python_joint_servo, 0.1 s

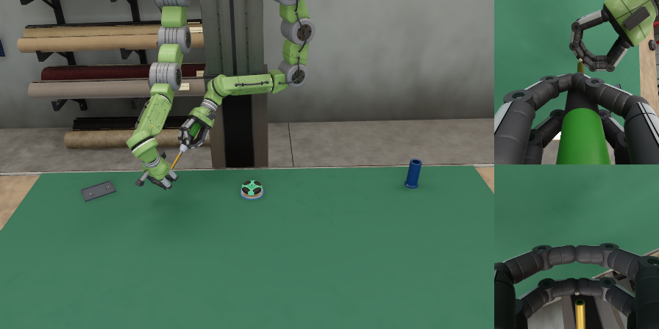R joints 7 17 33 29 132 132 -114, 460 -244 60, -44 7 -90, -49 -86 18, 0, tips 18 -6 128, 18 5 128, -18 7 129, -18 -7 129. L joints -66 -20 14 104 134 60 -9, 352 -167 148, 64 -48 -59, 9 -72 69, 0, tips 21 1 142, 18 -7 146, -18 1 142, -18 9 146. Torso joints 799. Base. Camera 1722 96 963, -83 -3 -55, -1 100 -3
right.servo_j([0.128, 0.295, 0.570, 0.506, 2.306, 2.306, -1.987])
right.gripper.move(0.000)
right.move_thumb(0.018, -0.006, 0.128)
right.move_index(0.018, 0.005, 0.128)
right.move_middle(-0.018, 0.007, 0.129)
right.move_ring(-0.018, -0.007, 0.129)
left.servo_j([-1.150, -0.354, 0.239, 1.809, 2.335, 1.049, -0.164])
left.gripper.move(0.000)
left.move_thumb(0.021, 0.001, 0.142)
left.move_index(0.018, -0.007, 0.146)
left.move_middle(-0.018, 0.001, 0.142)
left.move_ring(-0.018, 0.009, 0.146)
torso.move(0.799)
base.move(0.000, 0.000, 0.000)

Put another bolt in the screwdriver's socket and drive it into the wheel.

right.servo_j([0.127, 0.293, 0.573, 0.507, 2.305, 2.308, -1.988])
right.move_thumb(0.018, -0.002, 0.125)
right.move_index(0.018, -0.002, 0.124)
right.move_middle(-0.018, -0.003, 0.123)
right.move_ring(-0.018, 0.002, 0.123)
left.servo_j([-1.152, -0.354, 0.240, 1.811, 2.332, 1.056, -0.162])
left.move_thumb(0.018, -0.023, 0.125)
left.move_index(0.018, 0.037, 0.109)
left.move_middle(-0.018, 0.034, 0.114)
left.move_ring(-0.018, -0.035, 0.111)
